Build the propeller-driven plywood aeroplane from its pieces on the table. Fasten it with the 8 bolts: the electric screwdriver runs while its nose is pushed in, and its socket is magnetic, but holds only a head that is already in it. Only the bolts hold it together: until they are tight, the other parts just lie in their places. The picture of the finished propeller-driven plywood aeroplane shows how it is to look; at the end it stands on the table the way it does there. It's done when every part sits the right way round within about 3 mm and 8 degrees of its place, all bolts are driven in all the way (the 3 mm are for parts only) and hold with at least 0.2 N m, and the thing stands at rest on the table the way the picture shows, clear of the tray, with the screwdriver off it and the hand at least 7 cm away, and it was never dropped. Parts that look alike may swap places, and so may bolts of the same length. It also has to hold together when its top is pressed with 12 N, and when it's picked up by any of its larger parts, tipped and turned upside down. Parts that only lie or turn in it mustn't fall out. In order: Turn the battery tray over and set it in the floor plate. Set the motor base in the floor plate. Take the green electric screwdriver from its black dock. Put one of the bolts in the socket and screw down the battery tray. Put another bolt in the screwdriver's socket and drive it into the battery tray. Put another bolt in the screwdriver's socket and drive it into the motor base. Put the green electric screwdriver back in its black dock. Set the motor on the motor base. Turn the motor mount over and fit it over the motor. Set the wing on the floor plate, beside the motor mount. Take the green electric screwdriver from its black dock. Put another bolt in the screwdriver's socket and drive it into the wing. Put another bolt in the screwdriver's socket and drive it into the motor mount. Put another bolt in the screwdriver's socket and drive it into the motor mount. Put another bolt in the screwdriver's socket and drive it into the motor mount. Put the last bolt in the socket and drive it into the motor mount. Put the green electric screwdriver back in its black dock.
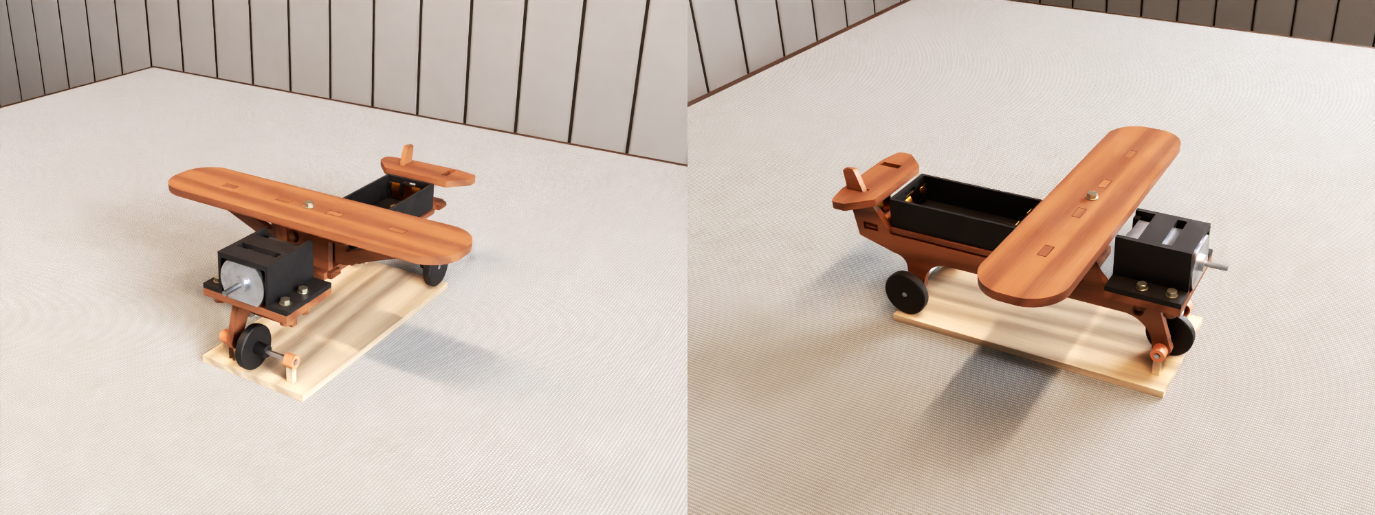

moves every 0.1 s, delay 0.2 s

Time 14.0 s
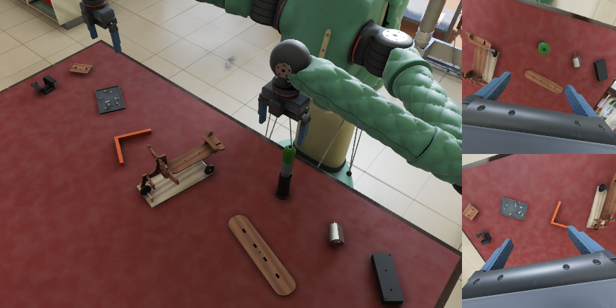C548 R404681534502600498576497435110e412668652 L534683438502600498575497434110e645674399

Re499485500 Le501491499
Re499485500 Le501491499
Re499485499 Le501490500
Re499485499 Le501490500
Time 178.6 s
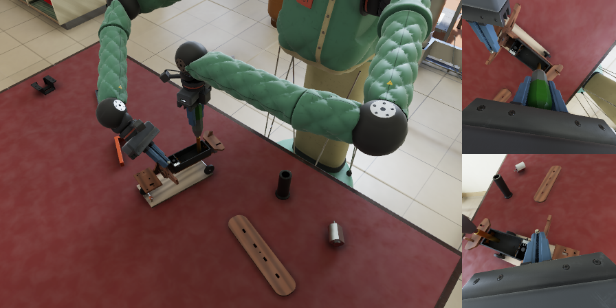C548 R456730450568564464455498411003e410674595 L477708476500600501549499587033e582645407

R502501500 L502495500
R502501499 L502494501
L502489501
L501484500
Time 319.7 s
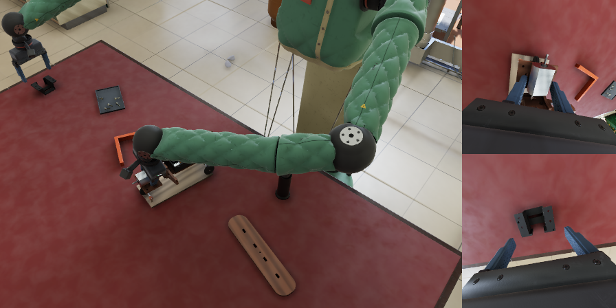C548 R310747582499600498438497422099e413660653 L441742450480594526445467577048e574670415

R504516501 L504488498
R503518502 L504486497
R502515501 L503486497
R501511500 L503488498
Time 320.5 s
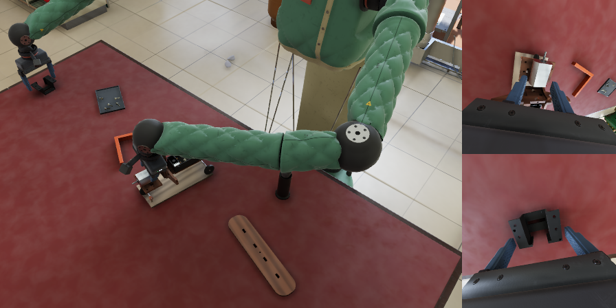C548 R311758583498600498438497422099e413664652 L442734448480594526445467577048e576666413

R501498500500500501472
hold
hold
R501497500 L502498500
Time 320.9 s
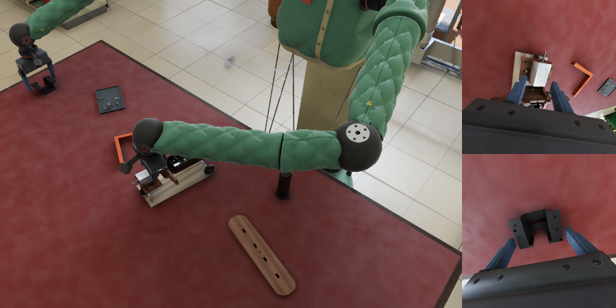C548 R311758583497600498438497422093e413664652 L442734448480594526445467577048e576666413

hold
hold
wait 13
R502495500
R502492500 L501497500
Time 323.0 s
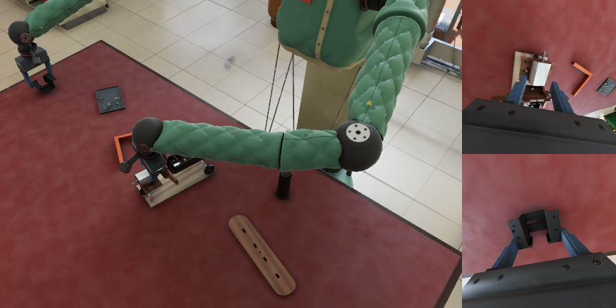C548 R312755582498600498436497423082e413663653 L442733448480594526445467577048e576665413

R534475479495516491500 L505486502503496502504
R537477475494518490500 L506485502504495502500
R540478474494519489500 L507483503506494503500
R541479474495518489500 L508480504508493504500
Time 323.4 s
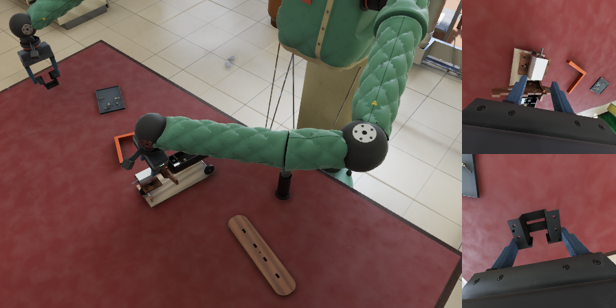C548 R324745574507599490422500438082e415659659 L443728449477593529442463573052e579664411

R542478473496518488500 L510480505510491504500
R541478473496519487500 L511481507511489505500
R540478473496518487500e498499497 L512482508512489505500
R540478472497518486500 L512481508513489505505
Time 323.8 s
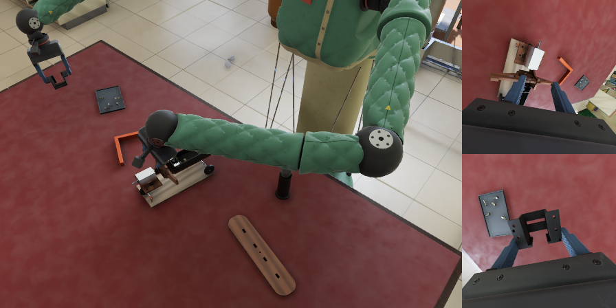C548 R341736563519596480408510462082e416657664 L446720451468587536436451560052e587666408

R538477472498518486500 L511480507514490504504
R539476472499517485500 L512478508515490504500
R538477475499516485500 L512479508514490504500
R539478475499516484500 L513479507514490504500
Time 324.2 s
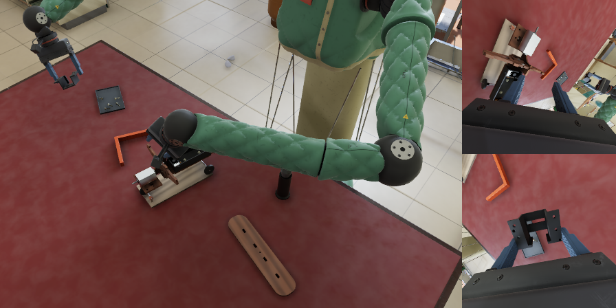C548 R358727550531590470405528487082e417655667 L451712454455576547432437538056e598671406

R539479476500516484500 L513479506515491503504
R539478476501516484500 L514478505516491503500
R539476475501515483500 L514478507516492503505e518512502
R539475474501514483500 L513478508516492503500
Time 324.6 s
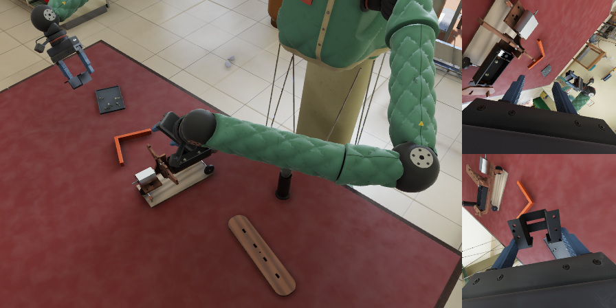C548 R377716538544580460416553513082e418654669 L456702458443561555432427509060e612677405

R539476474502513483500 L511479508516493503500
R540477474503513482500 L512480508516494502500
R539477474503513481500 L512479507517494502503
R538478474503512482500 L513479507517494502500
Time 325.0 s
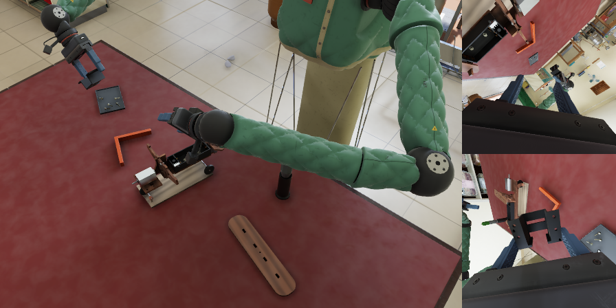C548 R392708528554570453434569529082e418654669 L461694461435546560435426486061e619680405

R538478473503511481500 L514478507517495503500
R536477475504510481500 L514479505517496502500
R535477476505510481500e495504487 L513480505517496502500
R537476475505509481500 L511479506517496502500
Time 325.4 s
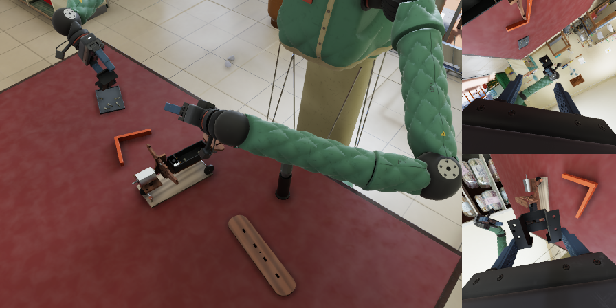C548 R409698516563556446462582543082e417655667 L466684464428528564439430462064e627686407

R538476475505508480500 L510480508516497502500
R538477476505508480500 L508483507514498502500
R537477476505507480500 L505486507511499501500
R539476475506506479500 L503488508510499501500
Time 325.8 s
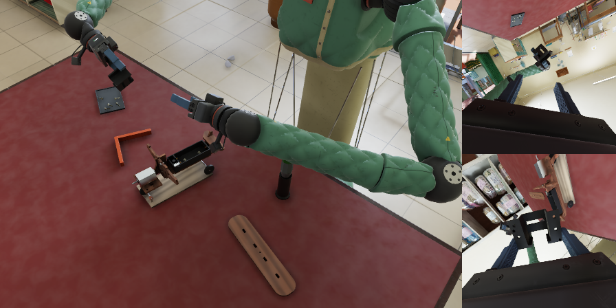C548 R425689505570541442494585553082e416656663 L470676467424511565443441443064e633693410

R538476475506505480500 L501490508507499501500
R538476475506505480500e493508478 L499493508505500501500
R537476476506504480500 L497494508503500501500
R536476477506503479500 L496498508
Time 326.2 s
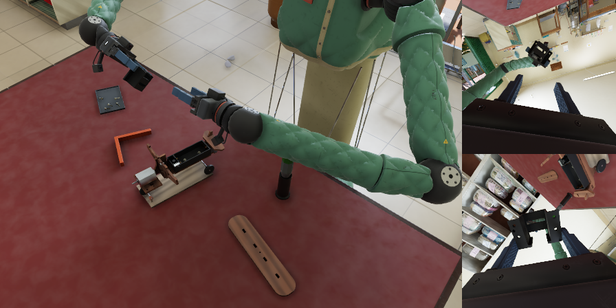C548 R441678494575525438525576560082e414660657 L470671470423502564444448435064e634697412

R533478479506502480500 L496498506
R531481482505501483500 L496499505
R525485486504501487500 L497498504
R517491491503501492500 L499498503
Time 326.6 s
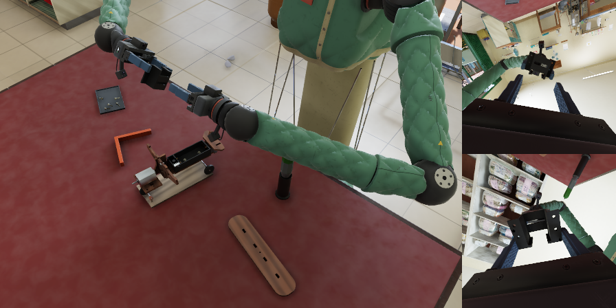C548 R456669484577508437548558565082e412663649 L468671473423500564445449434064e631699412

R509495496501500496500 L500498502
hold
hold
L502499500
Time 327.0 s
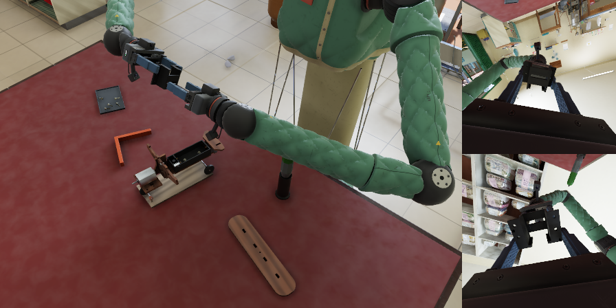C548 R462666481577501436555550567082e411665644 L467671474423500564445449434064e629698412

hold
hold
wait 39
L500498501
L497498503
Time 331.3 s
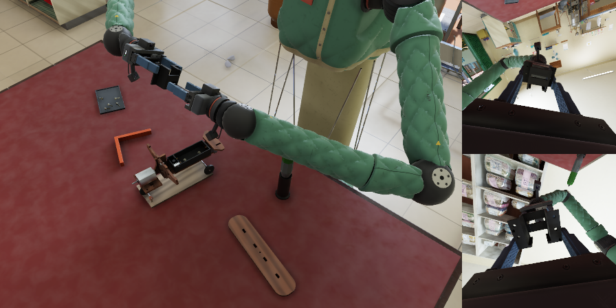C548 R462666481577501436555550567082e411666644 L467671474423500564445449434064e629698412

L493498507501501499500
L489498511
L486499513500501500500
L486499513
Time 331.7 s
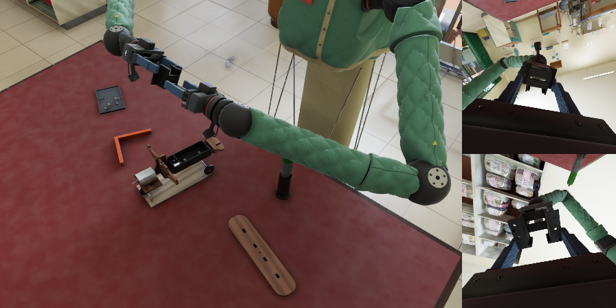C548 R462666481577501436555550567082e411666644 L464670476424500565444450434064e626698412

L489499512
L494499508
L499498505
L501498502
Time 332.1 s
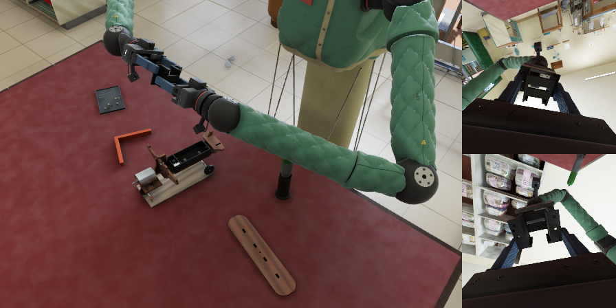C548 R461666481577501436555550567082e411666644 L458671481425500566443450435064e619698412

hold
L501498500500500500473
hold
hold
hold
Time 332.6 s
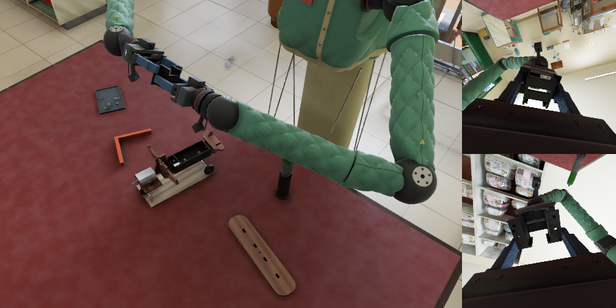C548 R462666481577501436554550567082e411666644 L457671482424500566443450435064e618697412

hold
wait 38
R502498500500500500517
hold
hold
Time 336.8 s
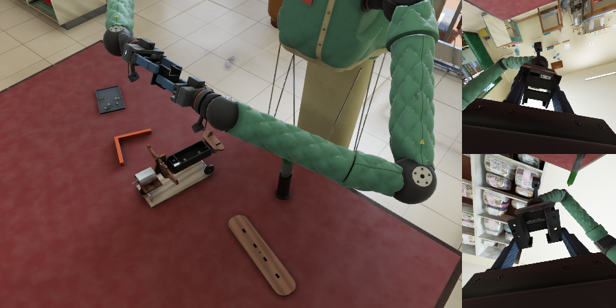C548 R462666481577501436554550567082e411666644 L457671482425500566443450435048e617697412

hold
R501499500 L502498500
R499499501 L503499499
R496499504 L504499498
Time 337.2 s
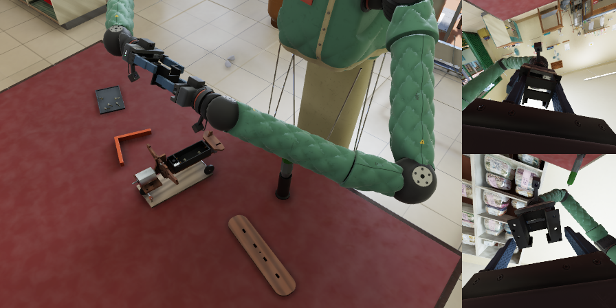C548 R462666481577501436554550567099e411666644 L457671482424500566443450435048e618697412

R493499508 L506498497
R490499511 L507498495
R487499513500500501500 L507501493497500499500
R485500515501500503500 L505505492493500499500
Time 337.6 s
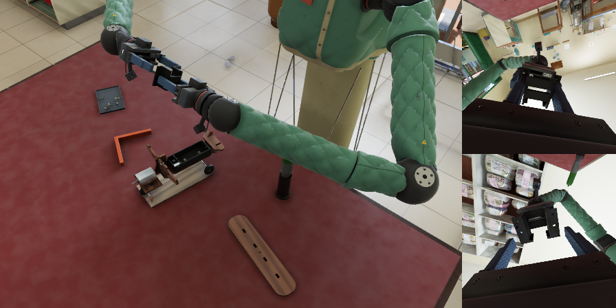C548 R459666483577501436555550567099e412665646 L459671480424500565443450435048e619697412

R483502516503500506500 L499510490487501498500
R482504517505500509500 L493517489482502497500
R482506517508500513500 L489523488476504496500
R483508517510499517500 L488529488471505495500e476464490
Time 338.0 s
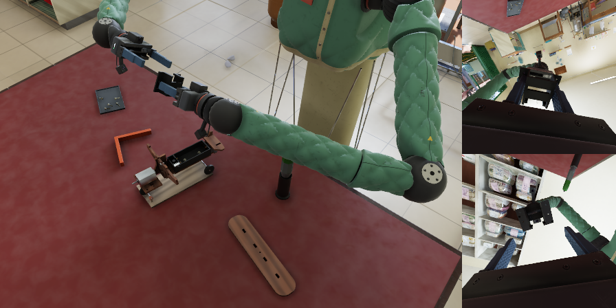C548 R451667490577508436551552568099e413662652 L459675476425511565441443443048e621692409

R483510518510498519500 L487530486469507494500
R483512519511498520500 L488530485469508494500
R482512518512498521500 L489530485470510493500
R482511518512498521500 L490529484471511493500
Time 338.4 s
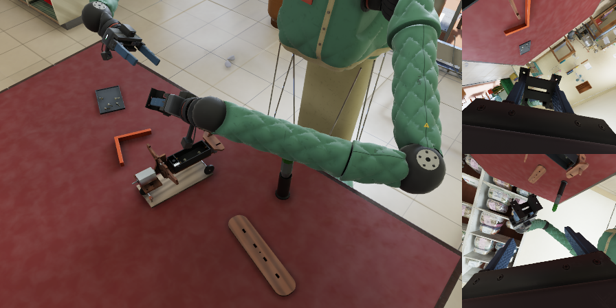C548 R442673498572536441537553577099e413652658 L453689470433544560433430477048e612677405

R481510519512497520500 L490528483472513492500
R480510519512497520500e497487494 L490527483473514491500
R479510519512497520500 L489526484474515490500
R479510520513496520500 L489526485475516489500
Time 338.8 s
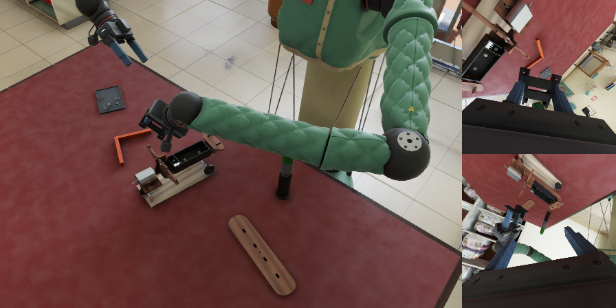C548 R433679506559565452518547587099e413646660 L448703463450574546425437520048e599663404

R480509519513496519500 L490525485477517488500
R479508519513496519500 L490525484478519487500
R479507519513495519500 L491525484480518487500
R479507520514495519500 L491526486482517487500
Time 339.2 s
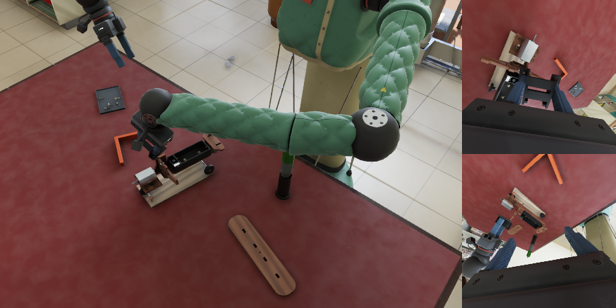C548 R422684515538587469502533595099e413641660 L443715455474593525427464558048e580652409

R480506519514495518500 L493525489486514489500
R482505516513495516500 L495522493490510492500
R486504513511496513500 L498518496495506496500
R490503511509497510500 L500514498498502499500
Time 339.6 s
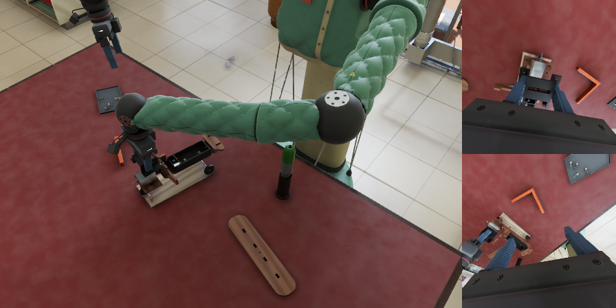C548 R412687523514599490488512599099e412639657 L439727448496600505439493579048e563647417

R495501507506498507500 L501509500
R498500504503499504500 L501505501500500500500
hold
hold
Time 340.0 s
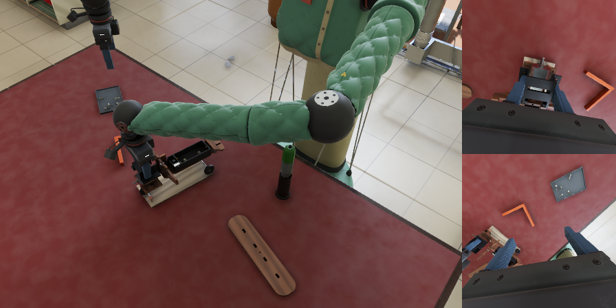C548 R407689528501600502484498599099e411638655 L438733447499600502442497581048e559649419

hold
hold
hold
hold
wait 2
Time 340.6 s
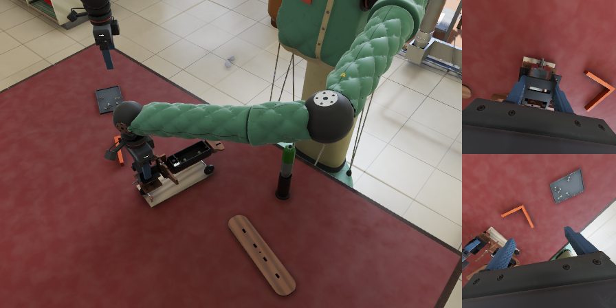C548 R406689528500600502484498599099e411638654 L438734448499600502442497581048e558649420

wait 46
L501499500
L502501500
L502503500499501500500
L502503500
L502503500500500500500
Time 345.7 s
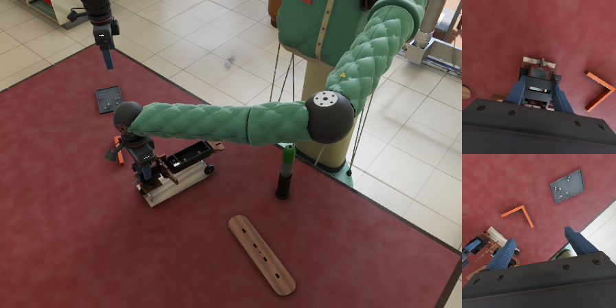C548 R406690528500600502484498599099e411638654 L438734448499600502442498582048e558650420

L501503500
L501503500
L501503500
L501503500
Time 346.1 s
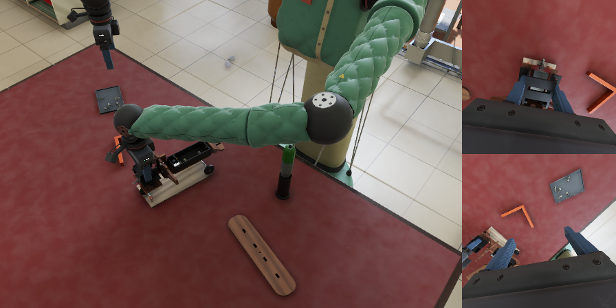C548 R406689528500600502484498599099e411638654 L438736448499600502442498582048e558651420

L502503500
L502503499
L502503499
L502503500
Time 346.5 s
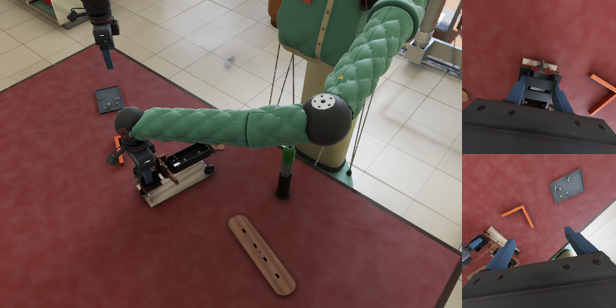C548 R406690528500600502484498599099e411638654 L438739447499600502443498582048e558652420

L501503500
L501503500
L501502500
L501501500
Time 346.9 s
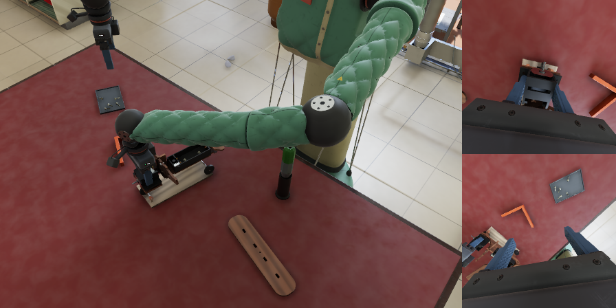C548 R406689528500600502484498599099e411638654 L438741447499600502442498582048e558653420

L501500500
hold
hold
hold
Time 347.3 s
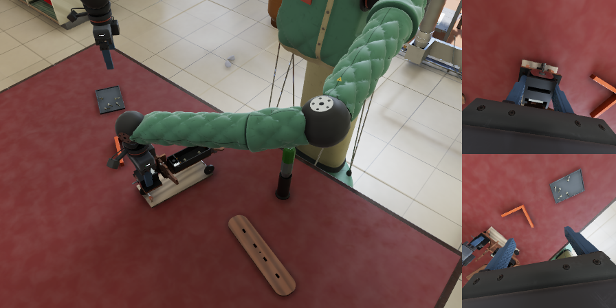C548 R406689528500600502484498599099e411638654 L438742447499600502442498582048e558654421

L501499500
L501500500
hold
hold
L501500500
hold
L501500500
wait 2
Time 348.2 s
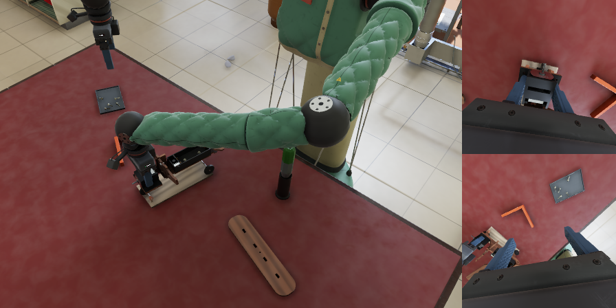C548 R407689528500600502484498599099e411638654 L438742447499600502442498582048e557654421

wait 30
L501499500500500500515
L501499500500500500511
L501498500
hold
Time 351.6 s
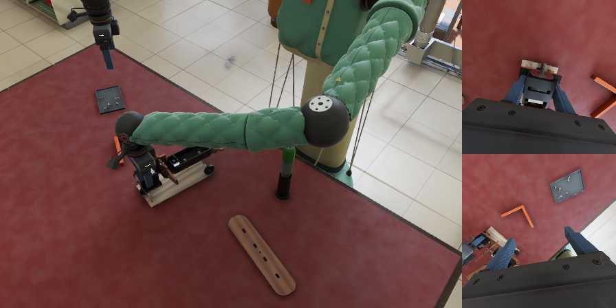C548 R406690528500600502484498599099e411638654 L438743447500600502442498582061e557654421

hold
hold
hold
hold
hold
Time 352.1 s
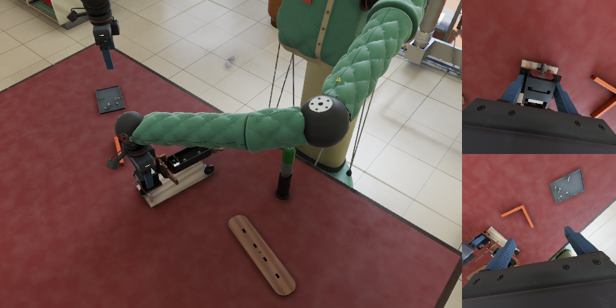C548 R407689528500600502484498599099e411638654 L438742447499600502442498582059e557654421

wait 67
L502497500
L502494500
L502490501
L502484501
L502479500
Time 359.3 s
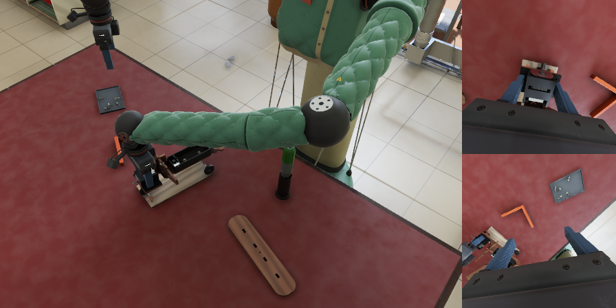C548 R406690528500600502484498599099e411638654 L438741447499600502442498582059e557654421

L506475497500502500500
L512476495500505500505
L519480490500509500500e510490493
L525484486500513500500
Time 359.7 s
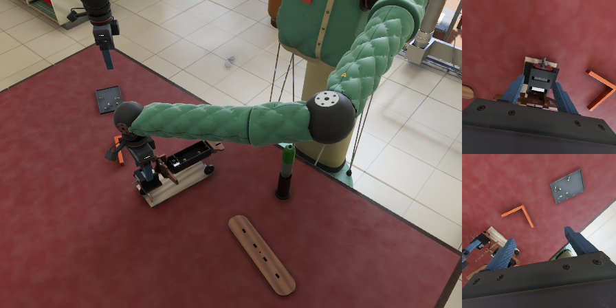C548 R406690528500600502484498599099e411638654 L440732447499600502444498583059e559649419

L532489481500516500500
L536495480501519500500
R501498500 L535496479501519500500
L535498479500519500505
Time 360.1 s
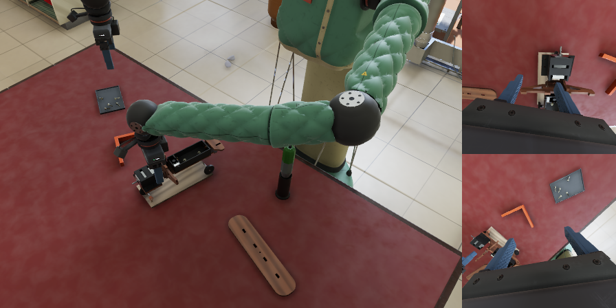C548 R407690528500600502484498599099e411638654 L451727440500600502463498593064e570644413

L535500480500519500500
L537502479500520500503
L537504479500519500500
L537506478500519500503
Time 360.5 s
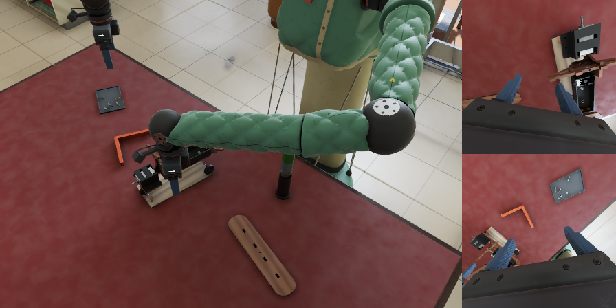C548 R406689528500600502484498599099e411638655 L466727430500600502492498600072e585643406

L537508479500519500500
L537510480500519499500e526503494
L536511480500519499500
L537511479500519500504
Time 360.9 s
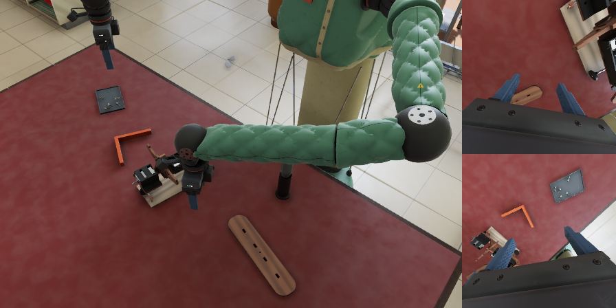C548 R406689528500600502484498599099e411638655 L482731420501600502522498598075e601644401

L538512478500519500500
L537510479501519500500
L536510479501519500500
L536510478500519500500e526502498
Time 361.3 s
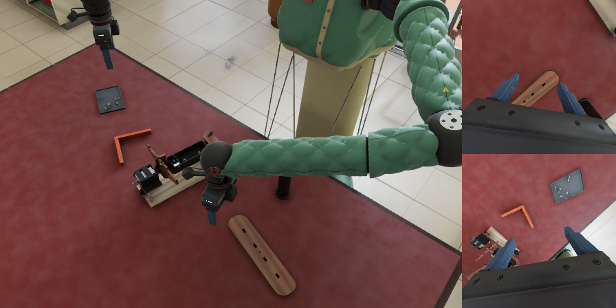C548 R406689528500600502484498599099e411638655 L498736411502600502550498587079e617645399

Re498501493 L536510478500519500500
L536511478500519500504e525505500
Re498497493 L533513479500517500500
L529518484500514500500e516512501
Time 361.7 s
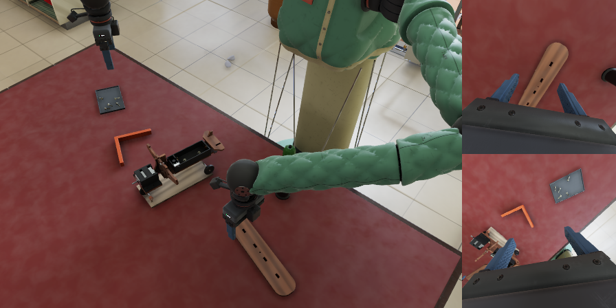C548 R406689528500600502484498599099e411638655 L513741401502600502573497568079e631644398

Re497498492 L518513488500510501497
L512515494500506500500
L504507497
L503507501
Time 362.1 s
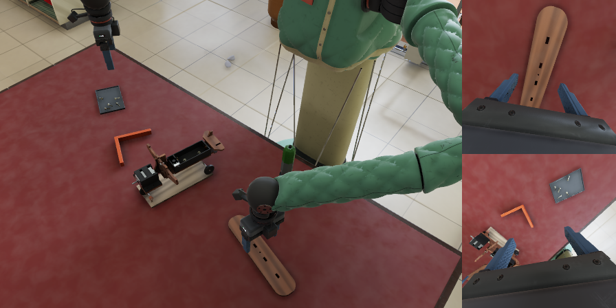C548 R406689528500600502484498599099e411638655 L523749395502600502585497553080e641647398

L501503501
hold
hold
hold
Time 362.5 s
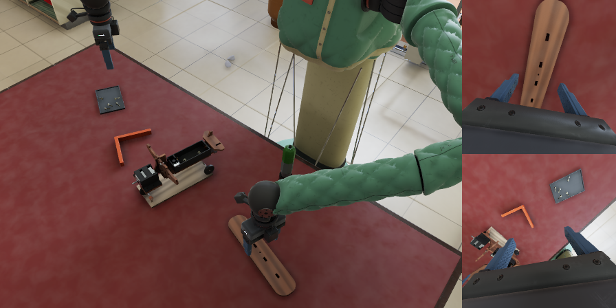C548 R406690528500600502484498599099e411637655 L524751394502600501585497552080e642648398

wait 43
L502501500
L501504500
L501509499
L502516498
